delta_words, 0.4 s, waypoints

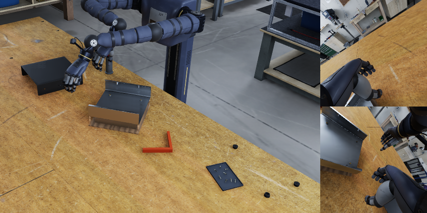R -223 990 1860, -11 98 14, -57 5 -82, 55, tips 15 12 125, 21 82 125, 4 82 125, -12 82 122, -27 84 109. L -345 988 1642, -6 100 3, 57 1 82, 55, tips 15 -12 125, 21 -82 126, 4 -82 126, -13 -83 122, -27 -84 109. Base. Camera 1152, 4 55 84, 100 -6 0

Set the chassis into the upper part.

R left 13 away 10 cw 2t500500500i500500499m500500500r500500500l500500500 L left 19 away 14 cw 2 close 1t500499499i500500500m500500500r500500500l500500500 B500500365
